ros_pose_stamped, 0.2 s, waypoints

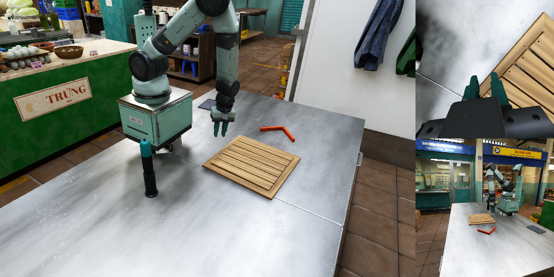R 261 97 93, -11 1 -99, 73 68 -8, 24. Camera 711 -725 649, -45 72 -53, 84 54 2
pose: {position: {x: 0.2611, y: 0.0965, z: 0.0926}, orientation: {x: -0.399, y: -0.915, z: 0.020, w: 0.053}}
gripper: {position: 0.0240}

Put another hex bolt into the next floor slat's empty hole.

pose: {position: {x: 0.2330, y: 0.1348, z: 0.0974}, orientation: {x: -0.356, y: -0.934, z: 0.040, w: -0.005}}
gripper: {position: 0.0255}
